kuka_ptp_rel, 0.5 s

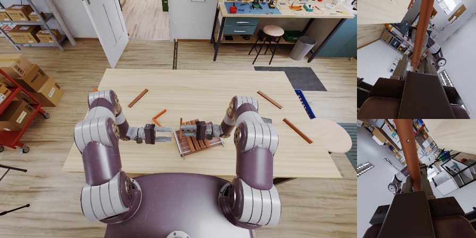R joints 7 68 31 77 -97 -90 124, 414 -10 1004, 1 100 -2, -50 -1 -86, 26. L joints 17 65 29 88 -107 -90 118, 376 59 1025, 0 -100 -1, 51 -1 86, 46. Torso joints 855. Base. Camera 14 2 1718, 55 1 -83, 2 -100 0

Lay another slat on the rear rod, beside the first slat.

R: GRIP(0.0)
L: PTP_REL {A1 -6.00, A2 0.52, A3 0.13, A4 -0.26, A5 5.07, A6 -1.00, A7 -0.35}
